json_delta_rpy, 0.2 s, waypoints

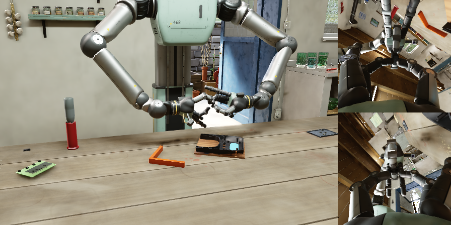R 390 17 923, 0 100 0, -50 0 -86, 19, tips 0 -20 129, 23 103 129, 0 18 131, -23 102 129. L 390 25 926, 0 -100 0, 87 0 -50, 6, tips 0 14 129, 23 -77 145, 0 -10 131, -23 -87 141. Base. Camera 1482 -482 1211, -93 27 -26, 28 96 0

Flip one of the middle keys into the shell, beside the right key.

{"right": {"position": {"x": -0.3, "y": 6.3, "z": 0.0}, "rotation": {"roll": -0.1, "pitch": 0.0, "yaw": 0.0}, "grip": 0.09, "thumb": {"thumb_x": 0.0, "thumb_y": 3.0, "thumb_z": 0.0}, "index": {"index_x": 0.0, "index_y": -1.0, "index_z": 1.0}, "middle": {"middle_x": 0.0, "middle_y": -5.7, "middle_z": -1.0}, "ring": {"ring_x": 0.0, "ring_y": -1.0, "ring_z": 1.0}}, "left": {"position": {"x": -0.5, "y": -0.6, "z": -0.1}, "grip": 0.00, "thumb": {"thumb_x": 0.0, "thumb_y": -6.1, "thumb_z": -3.6}, "index": {"index_x": 0.0, "index_y": -0.7, "index_z": -0.4}, "middle": {"middle_x": 0.0, "middle_y": 10.5, "middle_z": -6.4}, "ring": {"ring_x": 0.0, "ring_y": -1.2, "ring_z": -0.5}}}
